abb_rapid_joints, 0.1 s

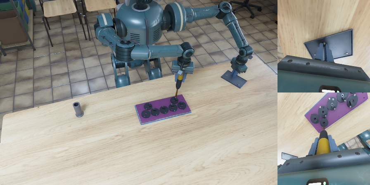R joints 104 -6 -98 83 -74 82 -69, 384 120 188, -1 1 -100, -42 -91 0, 30. L joints 31 93 -60 87 95 -62 -100, 318 592 15, 0 0 -100, 100 -6 0, 7. Torso joints 345. Base. Camera 1074 -352 1031, -61 20 -77, 31 95 1
T_ROB_R: MoveAbsJ [103.9,-5.8,-98.3,82.9,-74.4,82.1,-68.7], vmax, fine, tool0;
T_ROB_R: g_MoveTo 29.6;
T_ROB_L: MoveAbsJ [30.8,93.2,-59.7,86.6,94.9,-61.6,-100.4], vmax, fine, tool0;
T_ROB_L: g_MoveTo 7.1;
Set_torso [345.4];
Set_base [0.0,0.0,0.0];

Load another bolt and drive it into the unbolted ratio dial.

T_ROB_R: MoveAbsJ [103.7,-5.8,-98.5,82.8,-74.6,82.0,-68.7], vmax, fine, tool0;
T_ROB_R: g_MoveTo 0.0;
T_ROB_L: MoveAbsJ [30.7,93.0,-59.7,86.4,94.7,-61.5,-100.5], vmax, fine, tool0;
T_ROB_L: g_MoveTo 8.6;
Set_base [0.1,0.0,0.0];
